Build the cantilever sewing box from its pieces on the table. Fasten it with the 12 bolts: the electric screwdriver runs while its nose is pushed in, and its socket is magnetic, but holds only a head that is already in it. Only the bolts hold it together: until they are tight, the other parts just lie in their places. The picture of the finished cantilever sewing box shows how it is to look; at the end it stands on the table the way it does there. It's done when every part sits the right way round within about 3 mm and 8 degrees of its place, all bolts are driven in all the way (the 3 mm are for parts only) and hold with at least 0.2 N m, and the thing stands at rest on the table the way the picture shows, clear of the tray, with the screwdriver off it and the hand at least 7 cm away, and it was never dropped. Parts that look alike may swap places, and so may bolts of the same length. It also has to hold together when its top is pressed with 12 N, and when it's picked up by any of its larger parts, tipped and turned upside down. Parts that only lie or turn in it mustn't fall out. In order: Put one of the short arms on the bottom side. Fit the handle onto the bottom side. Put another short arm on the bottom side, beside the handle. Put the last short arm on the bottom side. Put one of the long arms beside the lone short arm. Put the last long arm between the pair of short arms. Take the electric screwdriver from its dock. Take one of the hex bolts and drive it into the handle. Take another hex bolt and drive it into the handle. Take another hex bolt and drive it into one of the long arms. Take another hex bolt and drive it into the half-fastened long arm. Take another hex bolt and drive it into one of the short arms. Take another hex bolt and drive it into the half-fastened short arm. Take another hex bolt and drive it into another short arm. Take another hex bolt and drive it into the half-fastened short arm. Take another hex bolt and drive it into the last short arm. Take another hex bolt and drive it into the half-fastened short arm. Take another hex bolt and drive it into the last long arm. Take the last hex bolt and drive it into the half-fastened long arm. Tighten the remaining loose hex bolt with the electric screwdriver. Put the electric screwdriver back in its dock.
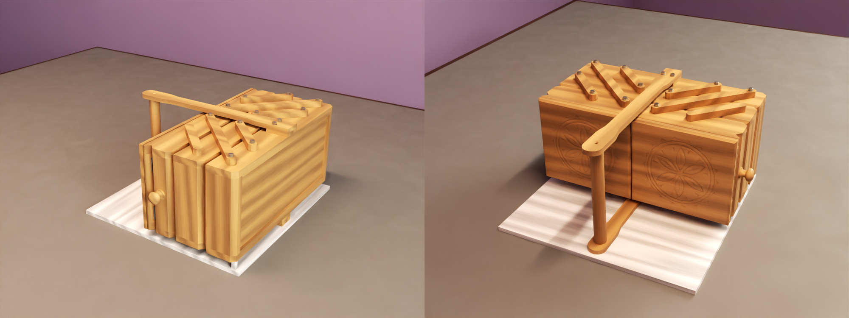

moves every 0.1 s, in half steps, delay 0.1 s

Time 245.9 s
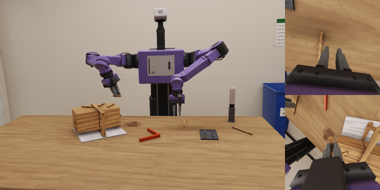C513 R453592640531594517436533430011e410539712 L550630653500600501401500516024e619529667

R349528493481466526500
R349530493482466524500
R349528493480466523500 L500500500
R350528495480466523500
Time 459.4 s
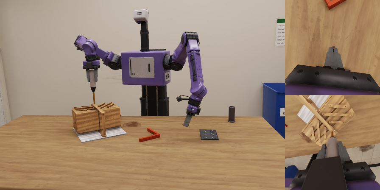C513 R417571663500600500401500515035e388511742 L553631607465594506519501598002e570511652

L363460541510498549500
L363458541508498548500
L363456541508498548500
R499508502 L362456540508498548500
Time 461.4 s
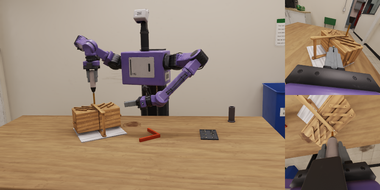C513 R417572663500600500401500515035e388511742 L468603632402516515515500599002e582540644

R497508501
hold
hold
hold
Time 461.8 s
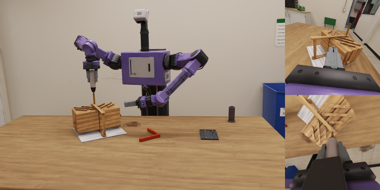C513 R417572663500600499401500515035e387511742 L468603632402516515515500599002e582540644

hold
hold
hold
hold
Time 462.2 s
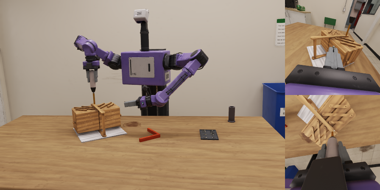C513 R417572663501600499401501515035e387511742 L468603632402516515515500599002e582540644

hold
hold
hold
hold
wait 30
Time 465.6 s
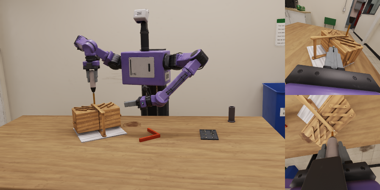C513 R417572663500600499401501515035e387511742 L468603632402516515515500599002e582540644

hold
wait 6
R500498500
R500486500
R500474500
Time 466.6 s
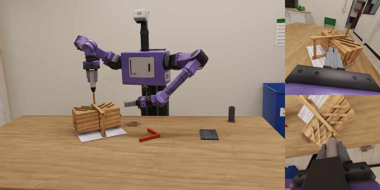C513 R417572663500600500401500515035e387511742 L468603632402516515515500599002e582540644

R500464500
R506434497
R518416492e525472496
R537416479 L502498501
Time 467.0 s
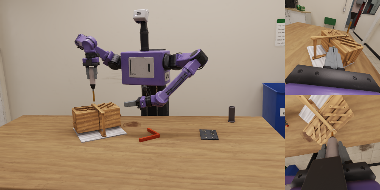C513 R417565663500600500401500515035e389509742 L468603632402516515515500599002e582540644

R556430465
R578456449
R597476439e563476430
R606490435
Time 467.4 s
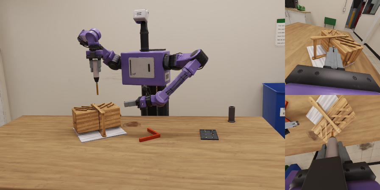C513 R428555655500600500401500515035e399502734 L468603632402516515515500599002e582540645

R612496433
R612500433e577498421
R612502433
R613500432
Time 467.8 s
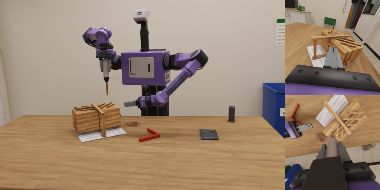C513 R444554646500600501401500515035e408501724 L468603632402516515515500599002e582540645

R611500431
R606500435e592522432
R595504443
R570508459
